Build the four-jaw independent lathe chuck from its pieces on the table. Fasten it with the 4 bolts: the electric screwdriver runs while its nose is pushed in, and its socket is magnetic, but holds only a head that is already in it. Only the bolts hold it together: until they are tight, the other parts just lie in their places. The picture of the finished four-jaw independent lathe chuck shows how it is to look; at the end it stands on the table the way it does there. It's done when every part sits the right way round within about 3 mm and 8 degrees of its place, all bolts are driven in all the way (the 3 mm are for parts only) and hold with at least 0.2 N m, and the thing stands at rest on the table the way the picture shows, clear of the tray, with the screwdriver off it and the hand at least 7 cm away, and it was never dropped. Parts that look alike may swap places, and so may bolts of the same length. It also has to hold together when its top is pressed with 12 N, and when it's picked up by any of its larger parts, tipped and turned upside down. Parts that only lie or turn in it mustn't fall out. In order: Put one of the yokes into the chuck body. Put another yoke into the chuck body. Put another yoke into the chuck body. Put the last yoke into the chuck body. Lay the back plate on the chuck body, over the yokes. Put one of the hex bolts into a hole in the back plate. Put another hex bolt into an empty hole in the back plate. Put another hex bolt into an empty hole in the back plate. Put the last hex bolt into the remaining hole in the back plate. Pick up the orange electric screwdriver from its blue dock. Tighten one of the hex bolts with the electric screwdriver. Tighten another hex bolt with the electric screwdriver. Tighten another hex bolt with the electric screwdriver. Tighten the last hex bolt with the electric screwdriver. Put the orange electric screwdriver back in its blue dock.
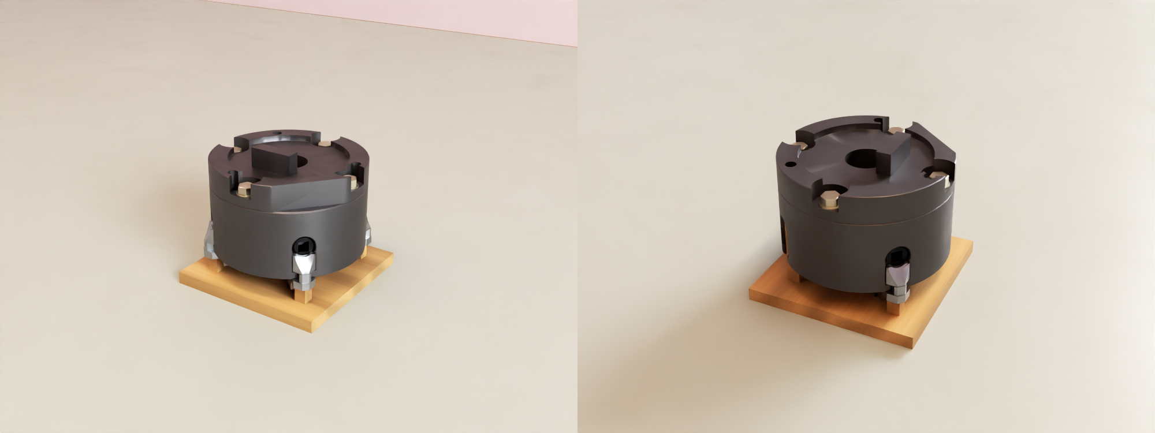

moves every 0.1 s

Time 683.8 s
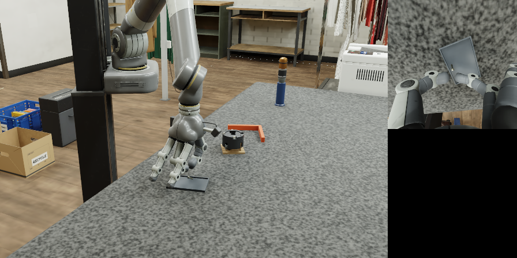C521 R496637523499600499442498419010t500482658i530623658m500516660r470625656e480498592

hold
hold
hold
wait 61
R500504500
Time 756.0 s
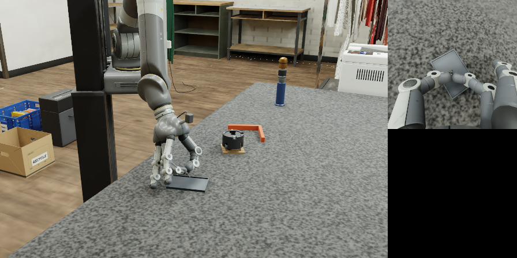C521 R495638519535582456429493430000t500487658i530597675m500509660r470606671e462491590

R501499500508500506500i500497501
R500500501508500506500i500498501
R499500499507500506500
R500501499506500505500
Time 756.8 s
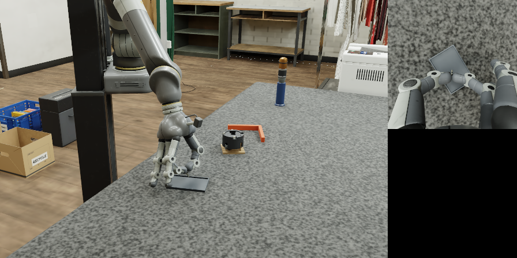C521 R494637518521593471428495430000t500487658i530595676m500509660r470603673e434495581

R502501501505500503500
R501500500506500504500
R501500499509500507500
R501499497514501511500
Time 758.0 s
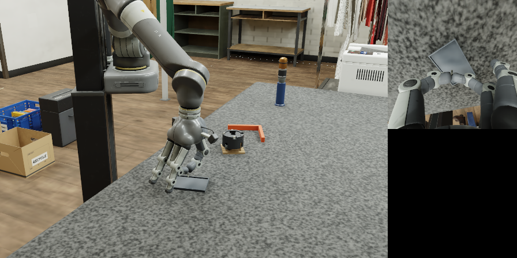C521 R495636517496600504428500431000t500487658i530595676m500509660r470603673e436511569

hold
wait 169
R500496501
R500487501
R500480502
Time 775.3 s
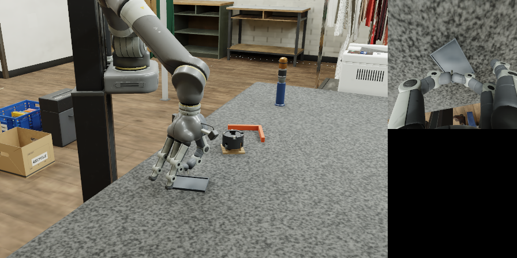C521 R495633518496600504428500431000t500487658i530595676m500509660r470603673e436509570

R500476502
R500480501
R500490500
hold
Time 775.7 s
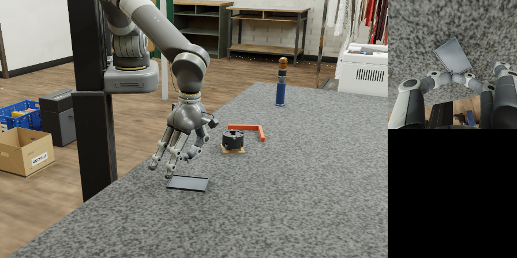C521 R495626518496600503428500431000t500487658i530595676m500509660r470603673e435505573

hold
hold
hold
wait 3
R497500499 B500500493
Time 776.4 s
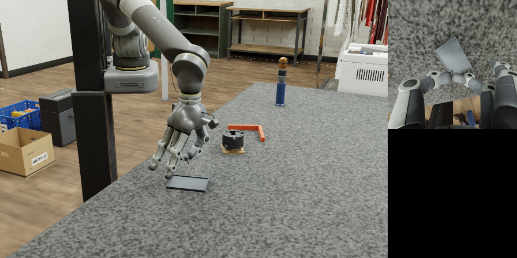C521 R495626518496600504428500431000t500487658i530595676m500509660r470603673e435505572

R491500495500502500500 B500500479
R480500490500504500500 B500500462
R472500487500506500500 B500500449
R470500488500506499500 B500500440
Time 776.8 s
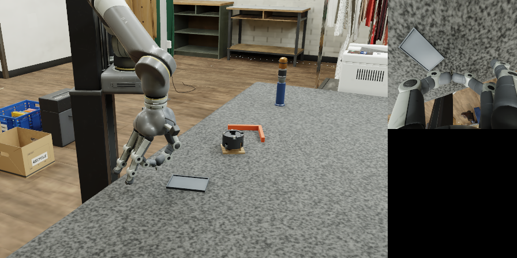C521 R467626506497600504416499446000t500487658i530595676m500509660r470603673e423505572

R476500492500505499500 B500500436
R484500496500503500500 B500500437
R495499499 B500500443
R506499502500499500500 B500500454
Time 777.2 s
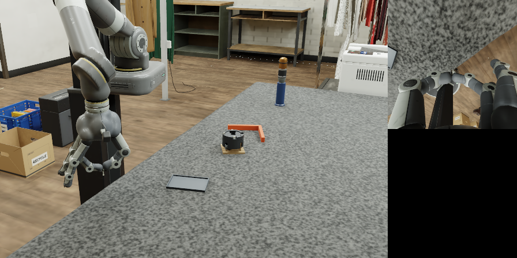C521 R435626500499600505406500466000t500487658i530595676m500509660r470603673e405506574

R517500503500497500500 B500500468
R527500503500495501500 B500500485
R533500503500494501500
R531500503500494500500
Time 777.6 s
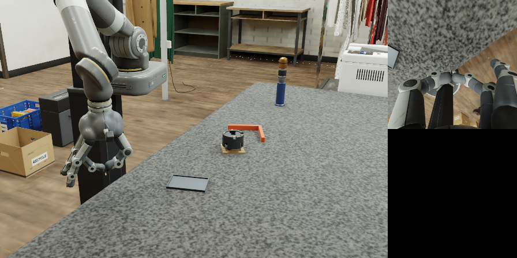C521 R441626501498600505407500463000t500487658i530595676m500509660r470603673e405506574

R519500503500496500500
R509500502500498500500
hold
hold
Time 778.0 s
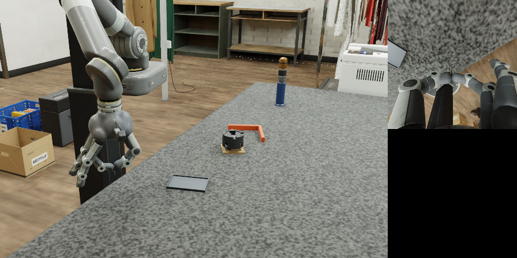C521 R445626501498600505408500460000t500487658i530595676m500509660r470603673e407506573

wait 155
R500499500
R500497500
R500497500
hold
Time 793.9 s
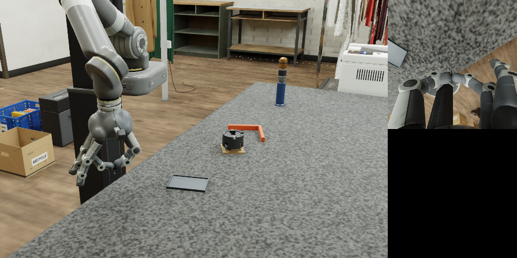C521 R445625501498600505408500460000t500487658i530595676m500509660r470603673e407505573

hold
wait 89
R500497501
R500491501
R500484501
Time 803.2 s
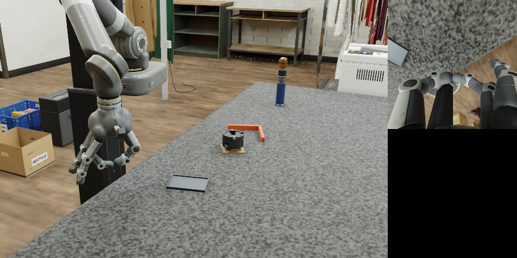C521 R445624501498600505408500460000t500487658i530595676m500509660r470603673e407504574

R500478501
R500475501
R500473500
R501472500e496493509
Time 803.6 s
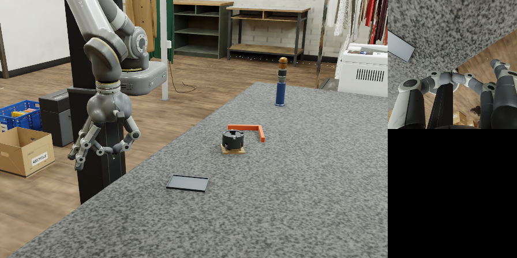C521 R445613502498600505408500460000t500487658i530595676m500509660r470603673e408499578

R502473502500502500500e491496508
R505477507500505500500e491495509
R513486519500511500500e496490512
R521494530500517500500e501485516
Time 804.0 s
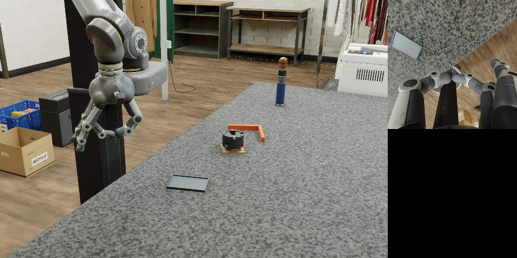C521 R448603506498600504405500469000t500487658i530595676m500509660r470603673e405496583

R526496537499521500500e506481518
R528497540499524500500e508480520
R528498540500524499500e509482520
R527499539500524499500e509484519
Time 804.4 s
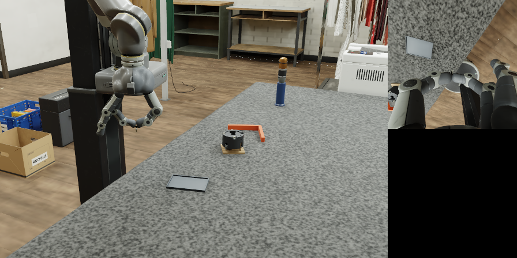C521 R458602521499600503400499499000t500487658i530595676m500509660r470603673e408487592

R529500540499525500500e511484517
R532500541499526500500e514485515
R536499540500527500500e516488513
R537498538500528500500e517491510
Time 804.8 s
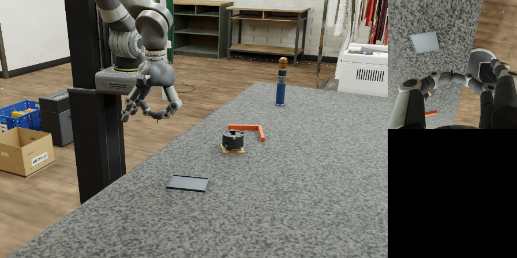C521 R474602541500600500410500543000t500487658i530595676m500509660r470603673e415480600

R537498535499527501500e516493507
R537498532499526501500e517495502
R539498529500526500500e519498498
R542499527500527500500e522500494
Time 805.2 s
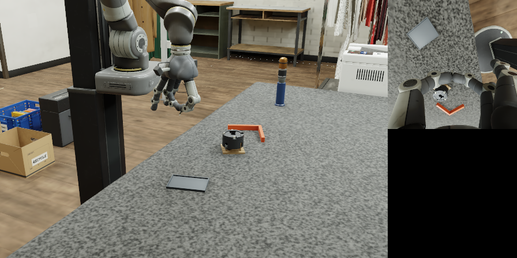C521 R491601555499600499435500576000t500487658i530595676m500509660r470603673e423477602

R544499526500528501500e524502491
R544498525500528501500e526504488
R543498522500527501500e525507486
R543498519500526501500e526509484
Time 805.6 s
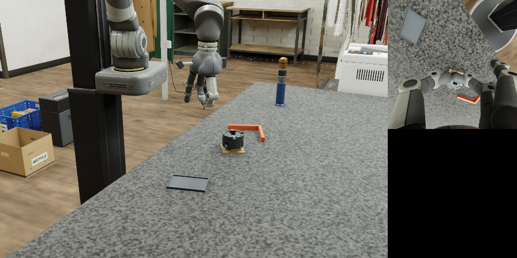C521 R511600566496600499473500596000t500487658i530595676m500509660r470603673e435479597

R546498517500526501500e529512482
R548498516500527501500e532515480
R547499516500527501500e532517481
R543501514500525501500e531519482
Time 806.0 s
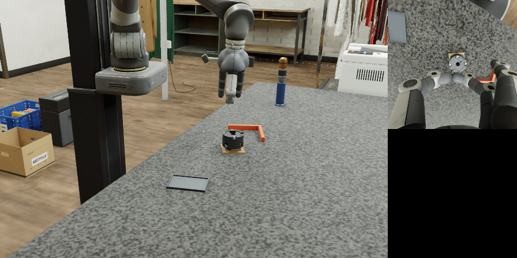C521 R529600573494600501509500600000t500487658i530595676m500509660r470603673e449485588

R537507511500521500500e527521481
R528514508500516500500e521524479
R515525505500509500500e513524478
R505533502
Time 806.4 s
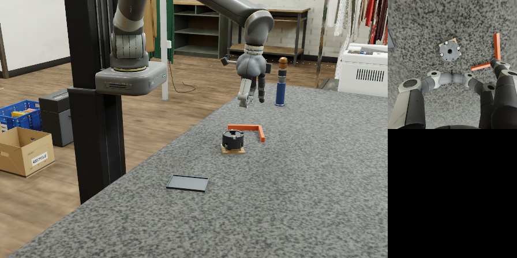C521 R544604577493600503538500593000t500487658i530595676m500509660r470603673e459496579

R500536501
R500534501e507515489
R499528501
R499522500
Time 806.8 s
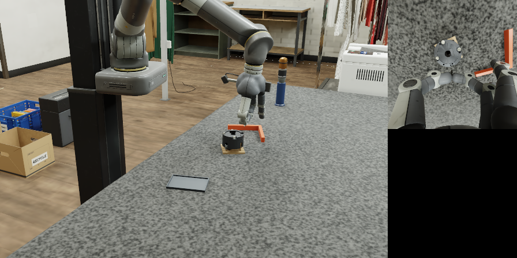C521 R544621578493600503539500592000t500487658i530595676m500509660r470603673e463503574

R499512500
hold
hold
hold
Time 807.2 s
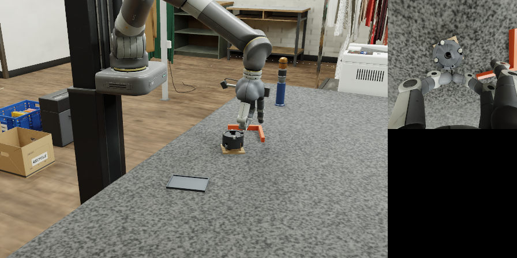C521 R544624578494600503538500592000t500487658i530595676m500509660r470603673e464504574

hold
hold
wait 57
Re506491510
Re510485518
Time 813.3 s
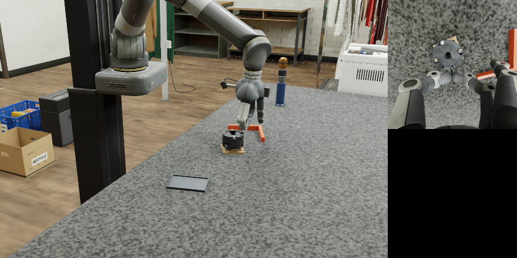C521 R544624578494600503538500592000t500487658i530595676m500509660r470603673e465502575

Re510485519
Re510486518
Re511487518
Re511488518
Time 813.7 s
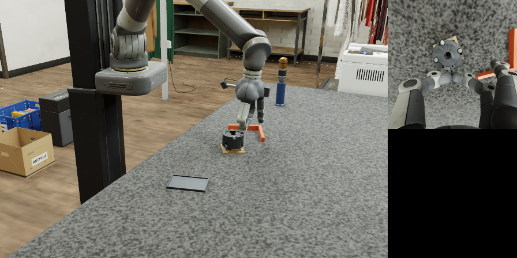C521 R544624578494600503538500592000t500487658i530595676m500509660r470603673e470496583

R500501501
R498504502
R497507502
R497508502
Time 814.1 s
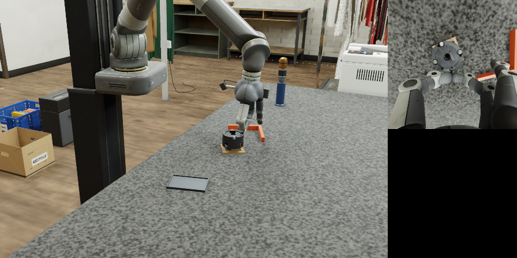C521 R544625578494600503538500592000t500487658i530595676m500509660r470603673e472495586

R498507502
R500505501
R500503500499500499500
R500502500499500497500
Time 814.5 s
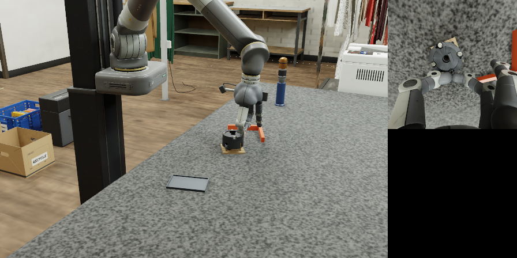C521 R543628579494600502538500592000t500487658i530595676m500509660r470603673e472495585

R499501501498500494500
R499500501496500490500
R498500502494500487500
R496500501494500486500
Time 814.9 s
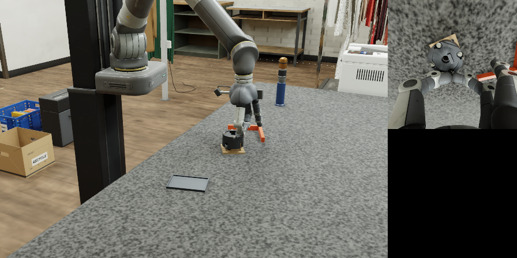C521 R543629579508600496538500592000t500487658i530595676m500509660r470603673e468490589

R495500501494500485500
R495500500494500485500
R496501501495500488500
R498501501497500492500
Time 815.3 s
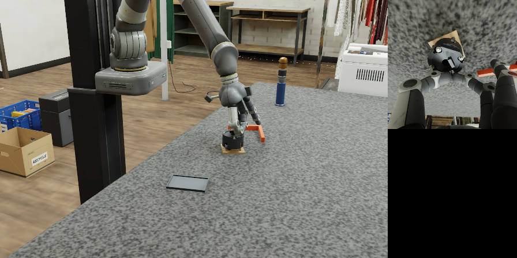C521 R542629579529595488539500592000t500487658i530595676m500509660r470603673e466483599

R499500501498500495500
R498502501498500496500
R498502501498500496500
R499500501498500495500
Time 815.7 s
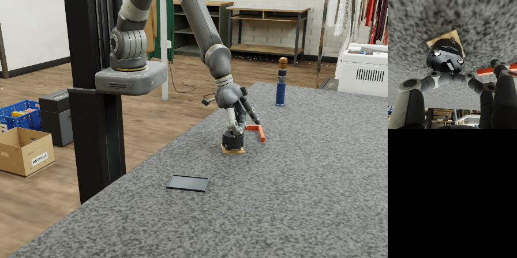C521 R541629579535593486538500592000t500487658i530595676m500509660r470603673e471480608

R498500501498500496500
R498500501498500496500
R499500500498500496500
R499500499498500496500
